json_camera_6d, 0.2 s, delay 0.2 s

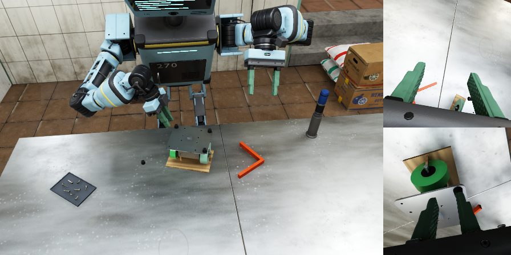R -90 -25 1200, 44 74 51, 27 -65 71, 27. L 214 -109 932, -4 100 7, -99 -3 -10, 62. Base. Camera 948, -3 -74 -67
{"right": {"position": [-0.090, -0.025, 1.200], "rotation": [-0.858, 0.173, 0.484, 0.268, -0.653, 0.708], "gripper": 0.027}, "left": {"position": [0.214, -0.109, 0.932], "rotation": [0.101, 0.073, -0.992, -0.994, -0.029, -0.103], "gripper": 0.062}, "base": [0.000, 0.000, 0.000]}

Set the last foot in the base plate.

{"right": {"position": [-0.159, 0.042, 1.206], "rotation": [-0.754, 0.011, 0.657, 0.529, -0.583, 0.617], "gripper": 0.027}, "left": {"position": [0.294, -0.149, 0.970], "rotation": [-0.017, -0.024, -1.000, -0.984, -0.178, 0.021], "gripper": 0.062}, "base": [0.000, 0.000, 0.000]}
